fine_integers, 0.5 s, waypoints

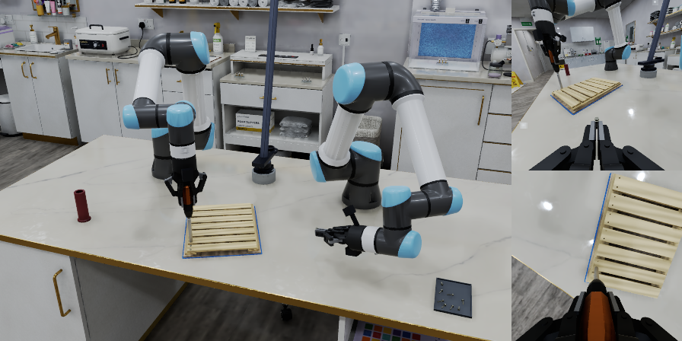R 570 -53 182, 1 2 -100, -62 78 1, 31. L 501 369 99, -30 -93 -22, -94 33 -10, 2. Camera 1807 642 905, -85 -32 -41, -34 94 -2
57024,-5320,18238,-10271,29554,189,3074,50133,36886,9874,10325,-15962,9555,209

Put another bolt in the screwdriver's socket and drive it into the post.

57004,-5378,17739,-10273,29566,176,2134,48279,29244,9957,10557,-13655,9993,0
